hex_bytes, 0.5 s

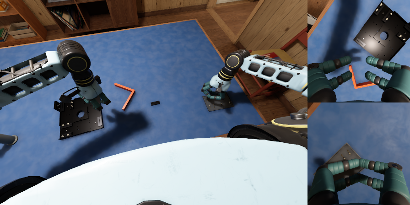R 297 554 305, -12 97 -22, -86 0 51, 0, tips 19 -5 109, 19 6 109, -19 5 108, -19 -5 108. L -242 451 215, -12 98 -17, -81 0 59, 26, tips 19 21 109, 19 -21 109, -19 -21 109, -19 21 109. Base. Camera 1360, 0 90 44, 100 0 0

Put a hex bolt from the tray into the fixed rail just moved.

A36AF486E6AA9C7BC9FFF800800800800800800800800800800800800800800800800800800C50800800800800800800800800800800800800800800800
